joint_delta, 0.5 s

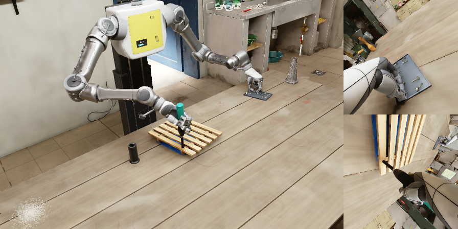R joints 36 54 -51 104 35 -32 -71, 748 -245 169, 94 -8 -32, -8 88 -46, 0, tips 25 80 121, 25 84 104, 6 48 80, -13 46 77. L joints -6 36 -1 108 20 -65 27, 507 503 5, 0 1 -100, -97 -26 -1, 0, tips 19 -43 121, 20 -58 122, 7 -47 78, -11 -44 70. Torso joints 751. Base. Camera 1603 -912 876, -71 50 -50, 61 79 -7

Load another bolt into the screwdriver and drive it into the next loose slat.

R509515488507522518483500t504516487i500494499m499500496r500500496 L499500500500500501499501t500494498i501506498m500500494r500500494 B500500500
